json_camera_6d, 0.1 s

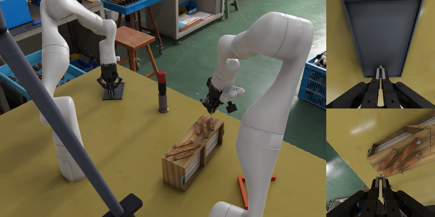R 184 -3 1266, -10 58 80, -89 31 -34, 6. L -253 -82 1664, 4 93 36, 100 -3 -4, 3. Camera 945, -4 -80 -60
{"right": {"position": [0.184, -0.003, 1.266], "rotation": [0.452, 0.748, -0.485, -0.886, 0.314, -0.342], "gripper": 0.006}, "left": {"position": [-0.253, -0.082, 1.664], "rotation": [0.031, -0.356, 0.934, 0.999, -0.025, -0.043], "gripper": 0.003}}

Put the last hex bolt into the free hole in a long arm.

{"right": {"position": [0.183, 0.002, 1.271], "rotation": [0.453, 0.749, -0.484, -0.886, 0.315, -0.342], "gripper": 0.006}, "left": {"position": [-0.253, -0.081, 1.664], "rotation": [0.030, -0.356, 0.934, 0.999, -0.025, -0.042], "gripper": 0.004}}
